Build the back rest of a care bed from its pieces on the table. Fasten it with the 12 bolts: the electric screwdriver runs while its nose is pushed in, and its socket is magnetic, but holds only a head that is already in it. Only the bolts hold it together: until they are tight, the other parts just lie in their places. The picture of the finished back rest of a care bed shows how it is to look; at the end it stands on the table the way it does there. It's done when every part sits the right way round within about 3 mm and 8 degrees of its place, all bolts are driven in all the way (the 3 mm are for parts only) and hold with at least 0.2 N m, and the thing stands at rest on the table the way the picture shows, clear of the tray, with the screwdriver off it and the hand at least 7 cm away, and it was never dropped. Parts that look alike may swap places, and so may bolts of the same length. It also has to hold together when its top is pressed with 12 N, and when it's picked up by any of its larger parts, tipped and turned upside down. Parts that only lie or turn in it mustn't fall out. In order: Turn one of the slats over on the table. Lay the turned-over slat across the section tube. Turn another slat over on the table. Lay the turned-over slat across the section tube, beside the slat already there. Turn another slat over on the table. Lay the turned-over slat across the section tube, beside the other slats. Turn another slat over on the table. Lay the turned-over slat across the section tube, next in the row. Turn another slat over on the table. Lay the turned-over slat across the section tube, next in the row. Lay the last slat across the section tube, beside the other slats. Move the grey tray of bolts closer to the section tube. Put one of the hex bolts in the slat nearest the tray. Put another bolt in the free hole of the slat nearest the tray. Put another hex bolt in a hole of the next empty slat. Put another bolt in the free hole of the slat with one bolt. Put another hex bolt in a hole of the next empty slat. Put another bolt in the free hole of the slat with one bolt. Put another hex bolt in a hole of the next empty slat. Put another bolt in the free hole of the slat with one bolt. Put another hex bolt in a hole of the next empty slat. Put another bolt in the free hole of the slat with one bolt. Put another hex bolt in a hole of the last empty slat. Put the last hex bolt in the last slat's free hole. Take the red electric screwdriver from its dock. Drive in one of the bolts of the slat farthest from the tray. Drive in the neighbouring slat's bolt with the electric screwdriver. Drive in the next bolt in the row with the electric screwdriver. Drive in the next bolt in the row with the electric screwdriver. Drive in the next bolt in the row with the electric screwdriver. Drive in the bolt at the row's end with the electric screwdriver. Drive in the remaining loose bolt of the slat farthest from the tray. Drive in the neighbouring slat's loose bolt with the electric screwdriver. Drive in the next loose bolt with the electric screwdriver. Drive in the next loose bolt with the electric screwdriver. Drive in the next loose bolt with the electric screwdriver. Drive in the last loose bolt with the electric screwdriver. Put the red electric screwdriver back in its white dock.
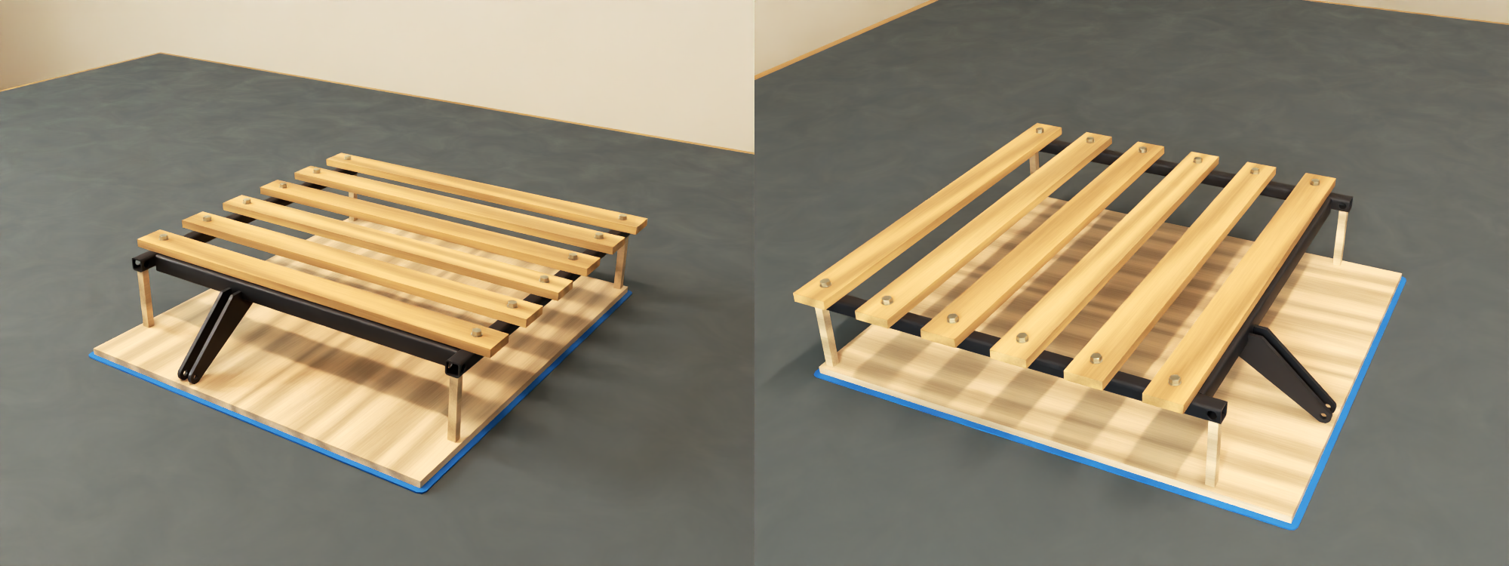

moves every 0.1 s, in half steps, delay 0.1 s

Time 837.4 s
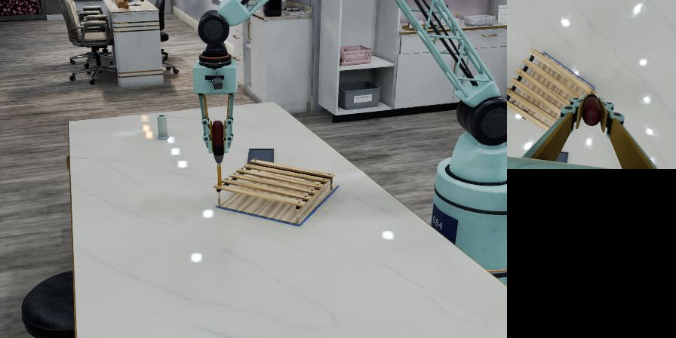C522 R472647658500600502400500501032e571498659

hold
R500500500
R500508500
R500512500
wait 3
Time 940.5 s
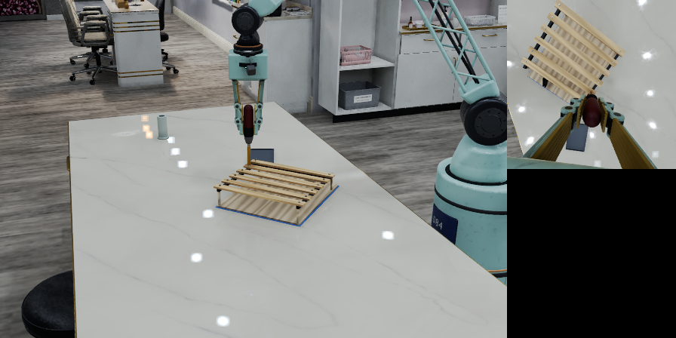C522 R494647699499600503400499501032e585489678

hold
R502506499
hold
hold
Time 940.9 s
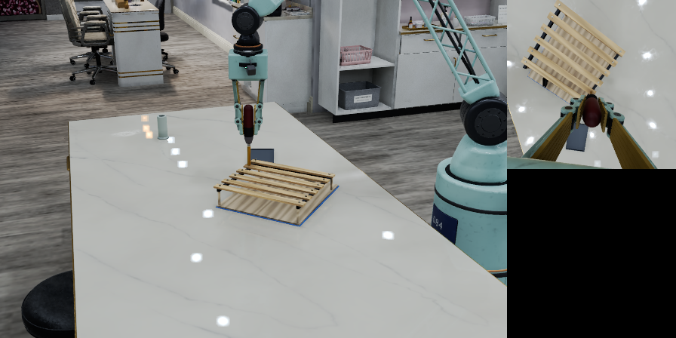C522 R494647699499600503400499501032e585489678

R500506500
R500508500
hold
hold
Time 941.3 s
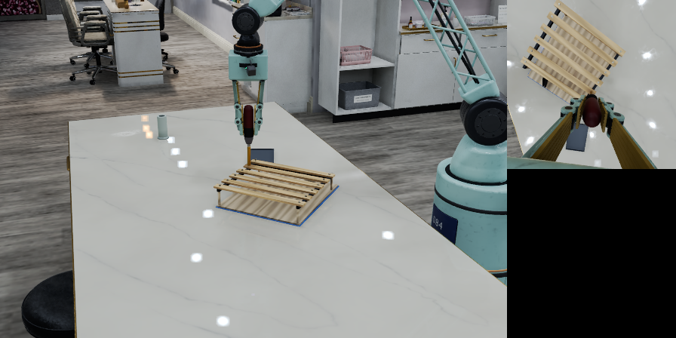C522 R494648699499600504400499501032e585489678

hold
hold
hold
hold
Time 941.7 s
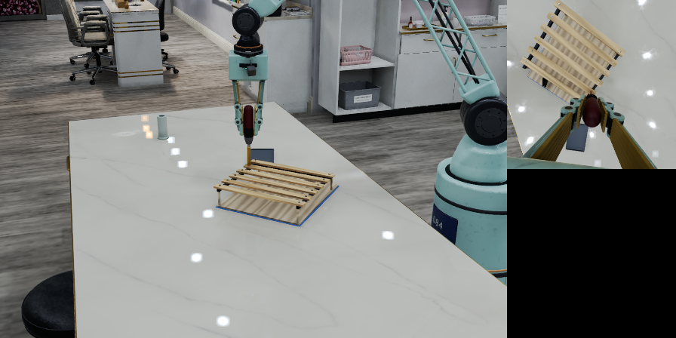C522 R494648699499600504400499501032e585489678

R500508500
hold
hold
hold
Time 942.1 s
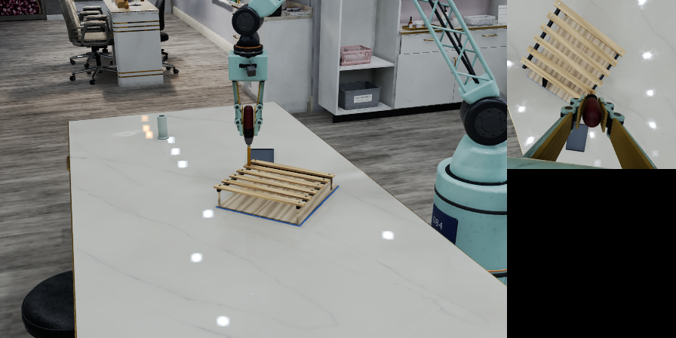C522 R494648699499600504400499501032e585489678

hold
hold
hold
hold
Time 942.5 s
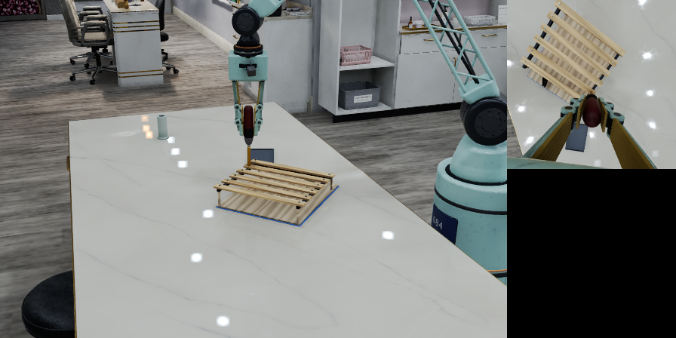C522 R494648699499600504400499501032e585489678

hold
hold
R501508502
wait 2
R502506499
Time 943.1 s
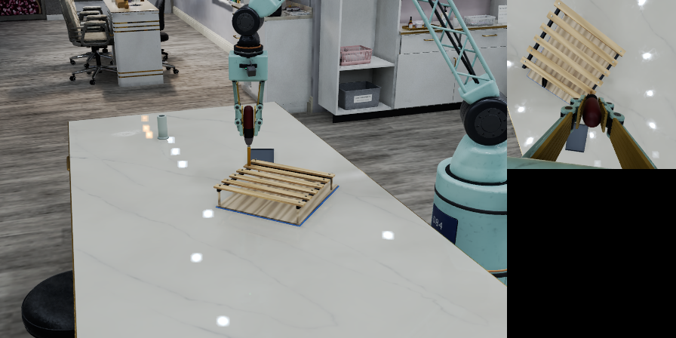C522 R494648699499600503400499501032e585489678

hold
R502504499
R500502500
R500498500
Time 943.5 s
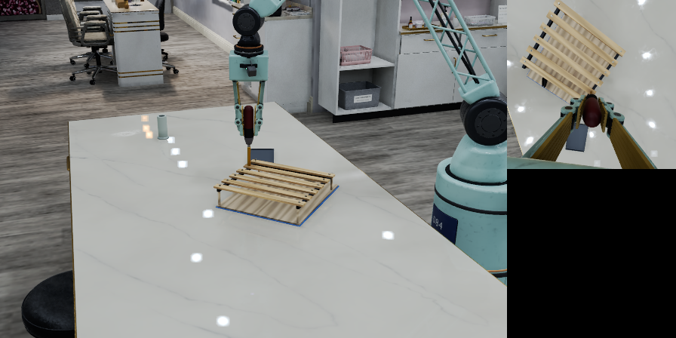C522 R494648699499600504400498501032e585489678

R500498500
R500498500
hold
hold
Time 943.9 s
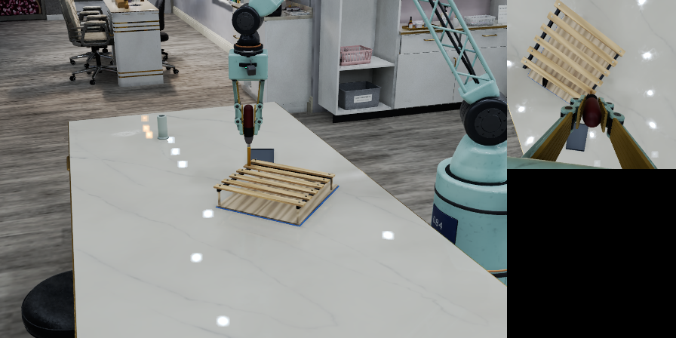C522 R494647699499600504400499501032e585489678

hold
hold
hold
hold
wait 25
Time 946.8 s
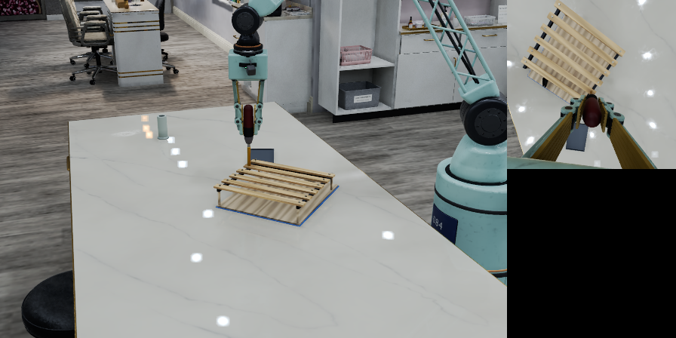C522 R494647699499600503400499501032e585489678

hold
hold
hold
hold
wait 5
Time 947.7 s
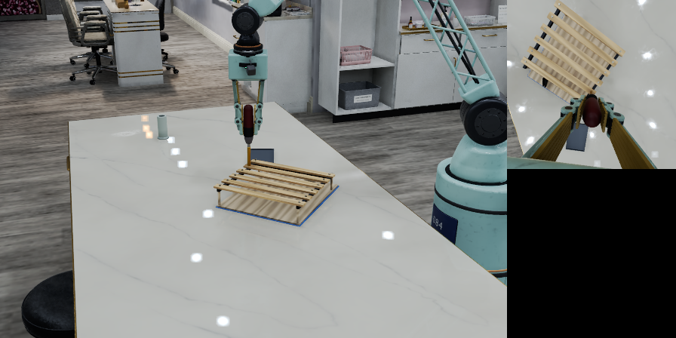C522 R494647699499600503400499501032e585489678

hold
hold
hold
hold
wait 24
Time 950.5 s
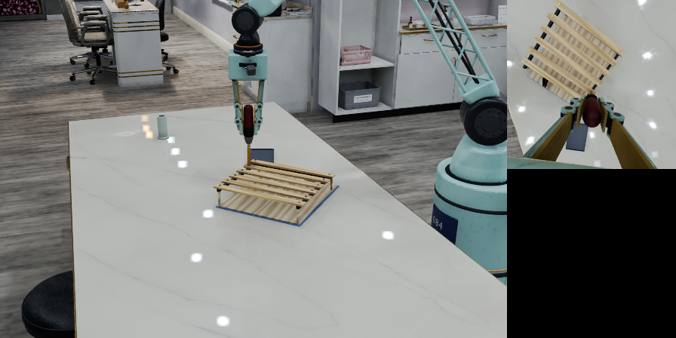C522 R494647699499600503400499501032e585489678

hold
hold
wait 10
R500494500
R500488500
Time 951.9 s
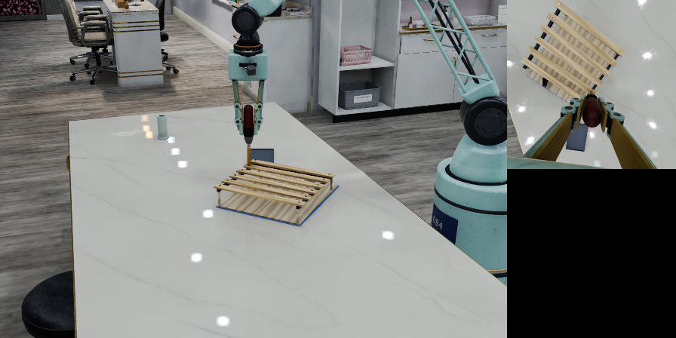C522 R494647699499600503400499501032e585489678

R503480505
R508476514
R515482528
R524492539
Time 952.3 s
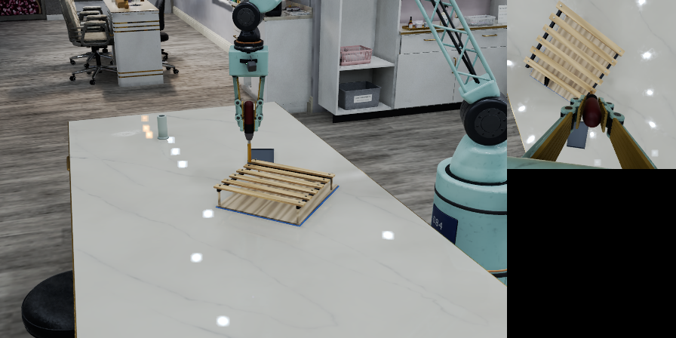C522 R494644700499600504400499501032e587488678

R522502540
R516504533
R508504519
R503502505
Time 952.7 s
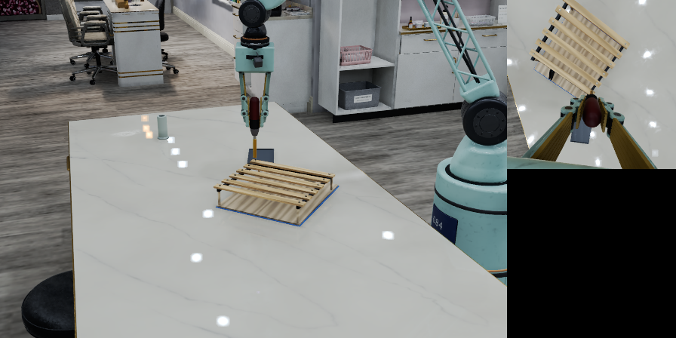C522 R499644709499600503400498501032e590487682

hold
R499498498502500499500
R500498500
hold
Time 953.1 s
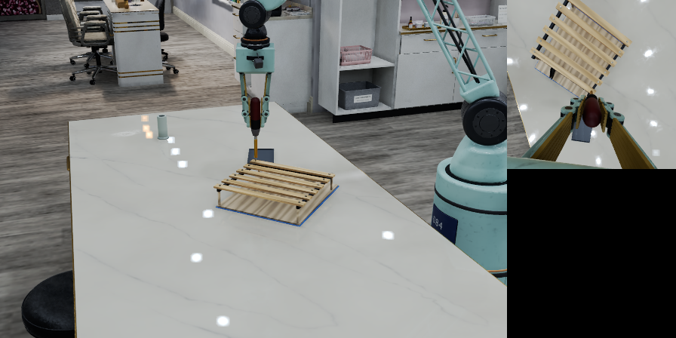C522 R499644709499600504400499501032e590487682

hold
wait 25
R499502498
R499504498
R500504500
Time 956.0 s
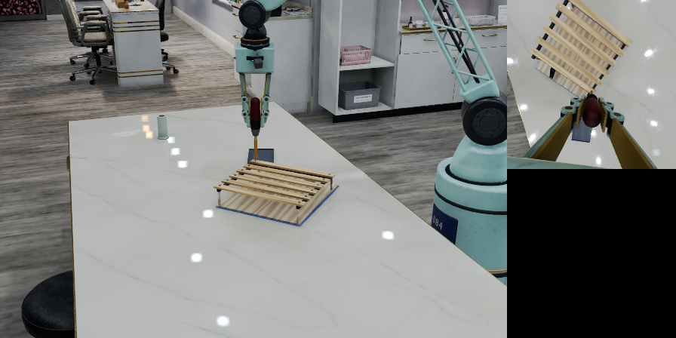C522 R499645709499600504400499501032e589487682

R501502502
R500502500
R500502500
R500502500
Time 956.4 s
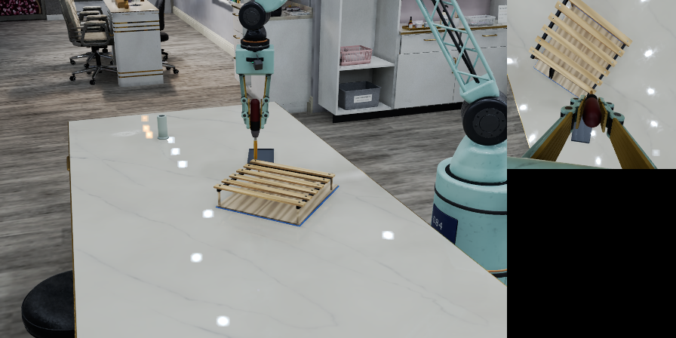C522 R499645709499600504400499501032e589487682

R502504499500508500500
R502502499500538500500
R502502499500564500500
R500502500500576500500
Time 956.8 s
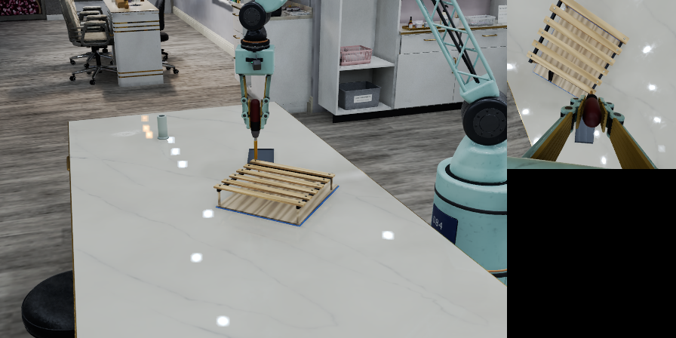C522 R499645709499600504401499514032e589487682

R500502500500578500500
R499502498500578500500
R499502498500576500500
R499502498500548500500
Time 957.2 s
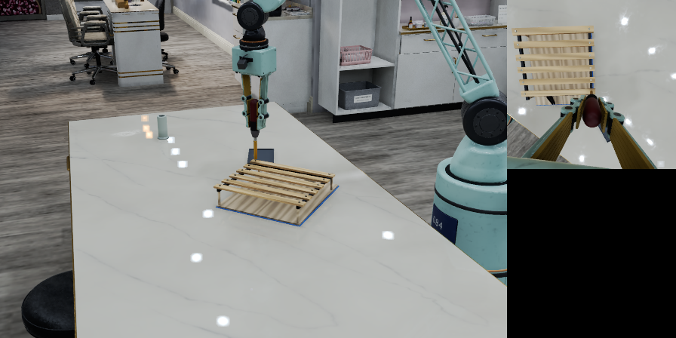C522 R499645709502600503426499567032e588488682

R500500500500516500500
hold
hold
hold
hold
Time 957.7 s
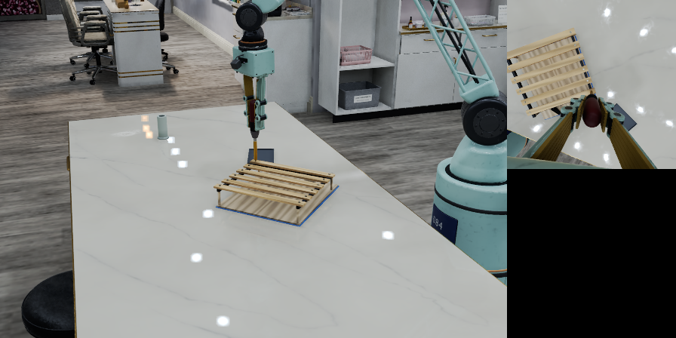C522 R499646709502600503442499582032e587489682

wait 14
R500500500
R500502500
R500506500
R500508500
R500508500
R500508500
R500510500
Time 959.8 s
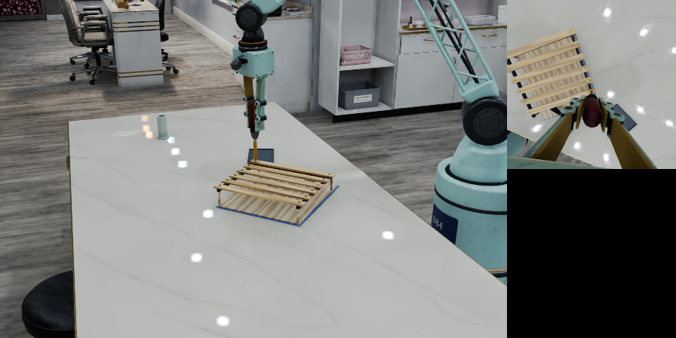C522 R499647709502600503442499582032e587489682

hold
hold
hold
hold
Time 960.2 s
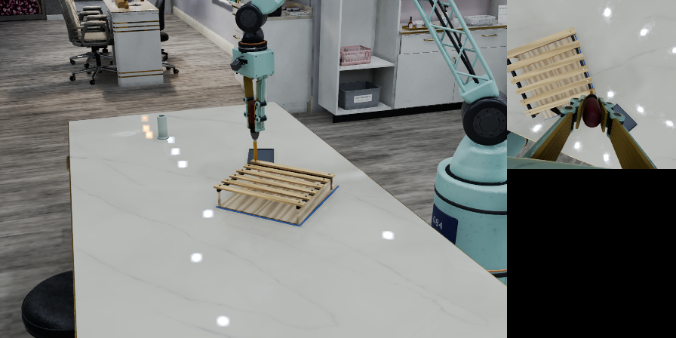C522 R499647709503600503442499582032e586489682

R500508500
hold
hold
hold
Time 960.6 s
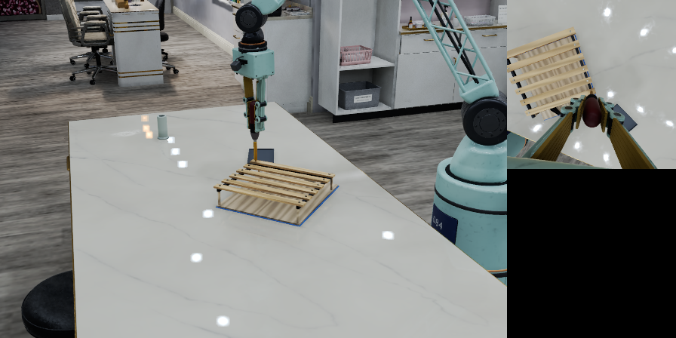C522 R499647709503600503442499582032e586489682

hold
hold
hold
hold
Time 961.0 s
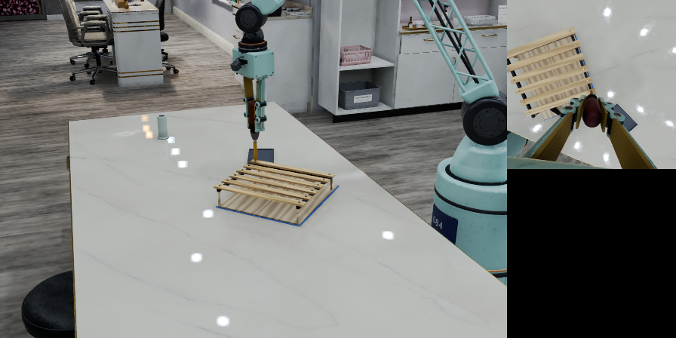C522 R499647709503600503442499582032e586489682

hold
hold
hold
hold
